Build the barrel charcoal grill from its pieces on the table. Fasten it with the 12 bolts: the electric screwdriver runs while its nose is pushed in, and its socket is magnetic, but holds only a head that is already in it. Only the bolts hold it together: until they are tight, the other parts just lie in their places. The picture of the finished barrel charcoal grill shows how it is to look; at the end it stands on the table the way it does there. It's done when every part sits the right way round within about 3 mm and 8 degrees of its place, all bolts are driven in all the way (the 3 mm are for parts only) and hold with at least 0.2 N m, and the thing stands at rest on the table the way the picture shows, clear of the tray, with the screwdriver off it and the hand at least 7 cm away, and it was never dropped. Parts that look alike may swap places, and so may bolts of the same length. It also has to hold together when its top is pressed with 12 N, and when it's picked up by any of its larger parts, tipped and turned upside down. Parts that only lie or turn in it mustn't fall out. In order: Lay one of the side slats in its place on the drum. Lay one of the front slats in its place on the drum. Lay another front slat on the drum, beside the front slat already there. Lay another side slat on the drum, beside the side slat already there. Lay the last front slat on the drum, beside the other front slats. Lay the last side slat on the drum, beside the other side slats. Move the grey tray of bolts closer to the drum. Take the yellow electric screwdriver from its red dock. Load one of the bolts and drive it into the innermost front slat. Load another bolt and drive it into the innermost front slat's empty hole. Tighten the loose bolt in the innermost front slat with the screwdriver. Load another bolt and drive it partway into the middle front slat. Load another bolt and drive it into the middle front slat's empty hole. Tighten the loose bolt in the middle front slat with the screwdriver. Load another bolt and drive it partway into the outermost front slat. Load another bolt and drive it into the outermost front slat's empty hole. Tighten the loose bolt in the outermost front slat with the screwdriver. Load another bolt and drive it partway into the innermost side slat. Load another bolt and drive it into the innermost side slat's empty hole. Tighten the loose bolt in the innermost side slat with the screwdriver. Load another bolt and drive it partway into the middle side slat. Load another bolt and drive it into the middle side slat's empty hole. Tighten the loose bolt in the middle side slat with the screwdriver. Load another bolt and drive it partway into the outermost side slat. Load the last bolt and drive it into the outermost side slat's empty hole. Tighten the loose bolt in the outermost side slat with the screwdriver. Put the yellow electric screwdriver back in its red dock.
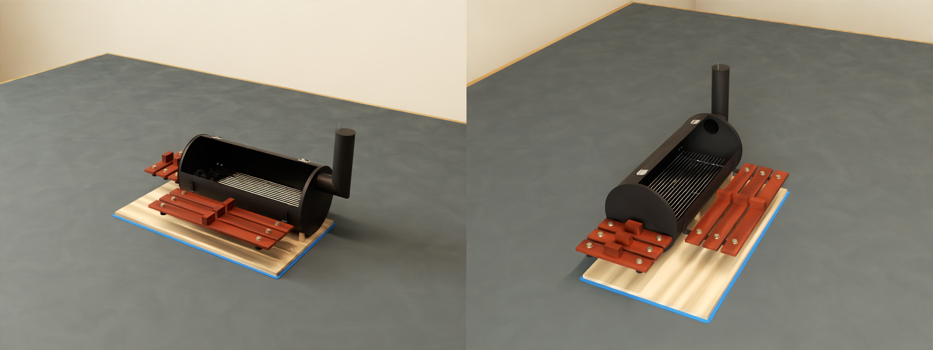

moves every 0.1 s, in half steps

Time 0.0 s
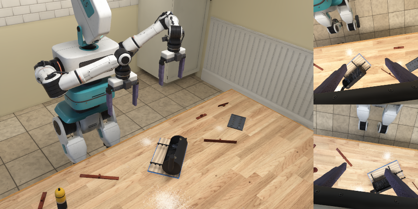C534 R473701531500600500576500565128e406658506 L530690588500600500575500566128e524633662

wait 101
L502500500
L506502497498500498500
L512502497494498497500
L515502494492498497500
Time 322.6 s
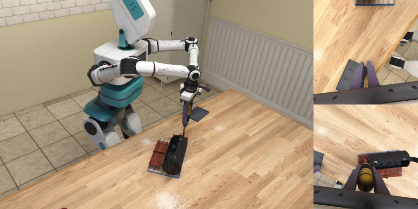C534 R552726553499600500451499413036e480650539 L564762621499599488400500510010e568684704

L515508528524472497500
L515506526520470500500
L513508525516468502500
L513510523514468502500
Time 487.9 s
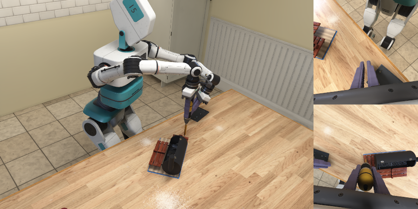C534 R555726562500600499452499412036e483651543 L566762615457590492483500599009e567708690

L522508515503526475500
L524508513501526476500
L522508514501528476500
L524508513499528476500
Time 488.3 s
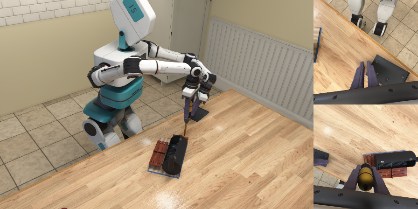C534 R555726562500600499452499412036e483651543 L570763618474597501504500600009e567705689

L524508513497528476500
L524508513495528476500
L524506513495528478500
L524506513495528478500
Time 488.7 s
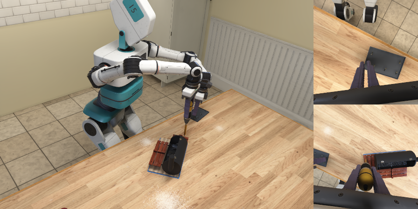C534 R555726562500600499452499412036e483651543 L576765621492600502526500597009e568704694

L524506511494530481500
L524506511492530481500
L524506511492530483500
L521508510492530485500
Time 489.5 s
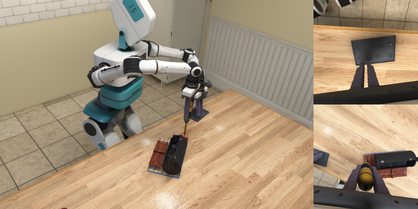C534 R555726562500600499452499412036e483651543 L584770625513599490561500579009e567705707

hold
hold
hold
hold
hold
hold
hold
L500500500
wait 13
R502498500 L500502500
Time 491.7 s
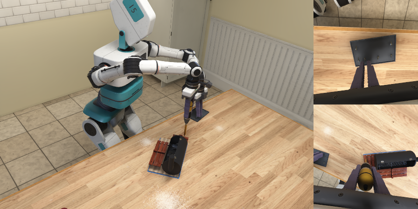C534 R555726562500600499452499412036e483651543 L584771625513599490562500578009e566705707

R510504501 L502510500500498500500
R517510504 L502518498
R515512504e514504512 L500514498
R508510503 L500504500
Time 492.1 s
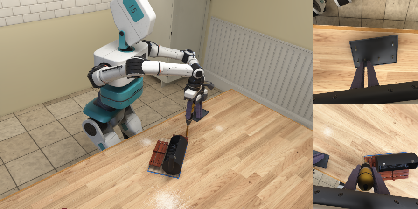C534 R558728562500600499452499412036e485652545 L584774625513599490561500579009e566707706

R502504502
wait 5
R500496500
hold
R500496500
hold
hold
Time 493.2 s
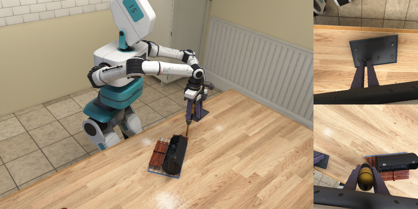C534 R558729562500600499452499412036e486653545 L584774625513599490562500579009e566707706

hold
hold
R500496498
R500496496
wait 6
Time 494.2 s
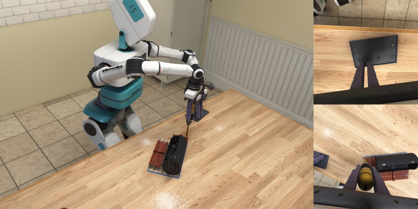C534 R558729562500600499452499412036e486653545 L584774625513599490562500579009e566707706

R500502502 L500502500
R500506502 L500504500
R500506502 L500506500
L502508498
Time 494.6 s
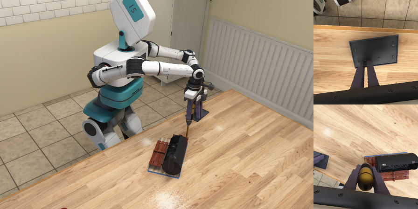C534 R558729562500600499452499412036e486653545 L584774625513599490562500579009e566707706

L502508500
L500506500
hold
L500504502500498500500
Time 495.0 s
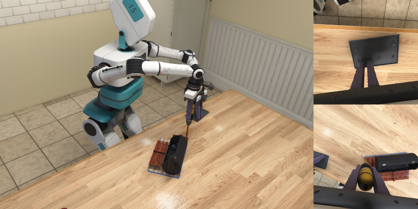C534 R558729562500600499452499412036e486653545 L585775625513599489561500579009e566707706

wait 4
R500500500
R500496500
hold
hold
R500500500
R500504500
hold
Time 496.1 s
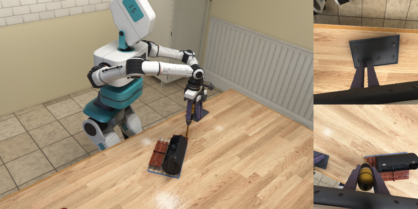C534 R558729562500600499452499412036e486653545 L585775625513598489561500579009e566707706

hold
R500504500
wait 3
R498500500
R498498500
R498498498
R498500498
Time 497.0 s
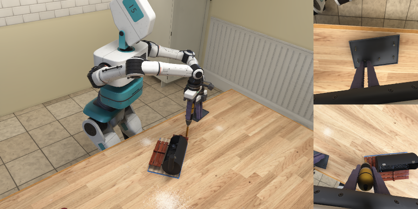C534 R557729562500600499452499412036e485653545 L585775625513599489561500579009e566707706

R498502498
R500504500
hold
hold
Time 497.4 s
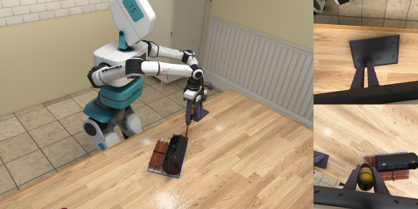C534 R557729562500600499452500412036e485653545 L585775625513598489561500579009e566707706

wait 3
R500502498
R500498498
R502496498
hold
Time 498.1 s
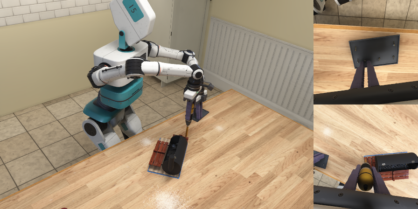C534 R557729562500600499452500412036e485653545 L585775625513599489561500579009e566707706

hold
R500500502
hold
R502500500
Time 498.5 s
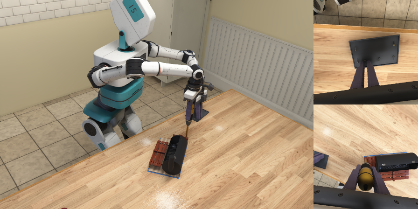C534 R557729562500600499452499412036e485653545 L585775625513599489561500579009e566707706

hold
R500498500
hold
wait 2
R500500500
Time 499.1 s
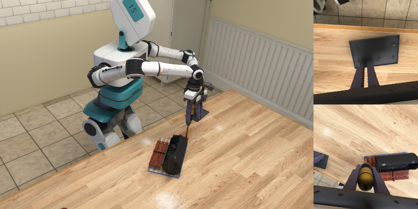C534 R557729561500600499452499412036e485653545 L585775625513599489561500579009e566707706

hold
hold
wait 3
L500504502500500500491
R500500502
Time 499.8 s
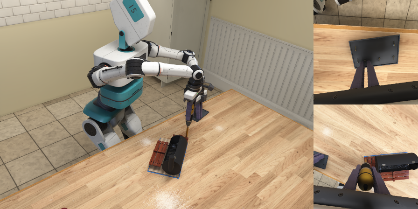C534 R557730561500600499452499412036e485653545 L585775625513598489561501579009e566707707

R500502504
R500504504
R502504502
hold
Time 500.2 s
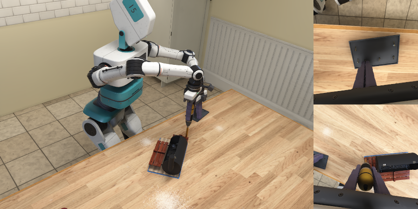C534 R557731562500600499452499412036e486653545 L585775625513598489561501579002e566707707

hold
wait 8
R502502504
R503502506
R503502506
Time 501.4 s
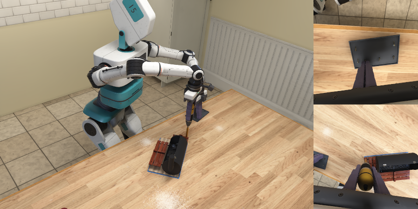C534 R558731562500600499452499412036e486653545 L585775625513598489561501579002e566707707

hold
hold
R500504496
R499504494
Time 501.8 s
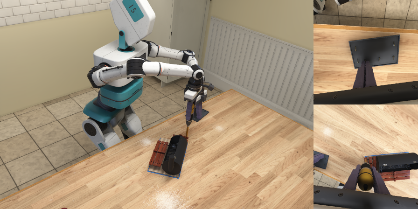C534 R558730563500600499452499412036e486653545 L585775625513598489561501579002e566707707

R499504492
R501506492
hold
L500504500
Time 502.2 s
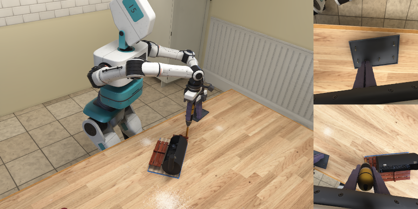C534 R558730562500600500452500412036e486654545 L585775625513598489561501579002e566707707

hold
R502502500
R504502502
R505504505
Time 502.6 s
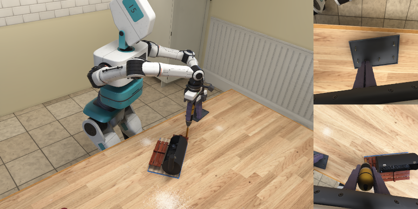C534 R558731562500600499452499412036e486654545 L585775625514598489561500579002e566707707

R503504508
hold
hold
R500504496
